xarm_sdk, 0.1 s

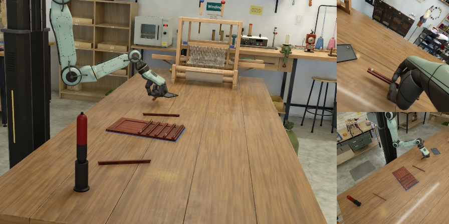R 508 269 39, -2 14 -99, 99 12 0, 0, tips 22 43 128, 25 70 130, 8 54 76, -14 52 67. Base. Camera 1140 -1741 566, -26 93 -28, 96 29 7
arm.set_servo_cartesian([507.9, 269.5, 38.8, -179.9, -8.2, 96.8])
arm.set_gripper_position(0)
arm.move_thumb(22.5, 43.0, 128.3)
arm.move_index(24.6, 69.7, 130.4)
arm.move_middle(8.4, 54.4, 75.5)
arm.move_ring(-14.2, 51.5, 67.1)
base.move(0.0, 0.0, 0.0)

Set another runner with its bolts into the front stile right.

arm.set_servo_cartesian([512.4, 250.2, 51.7, -179.2, -8.1, 96.6])
arm.set_gripper_position(1)
arm.move_thumb(23.3, 49.0, 125.8)
arm.move_index(25.5, 63.9, 127.8)
arm.move_middle(8.4, 54.4, 75.4)
arm.move_ring(-14.2, 51.6, 67.1)
base.move(0.2, 0.0, 0.0)
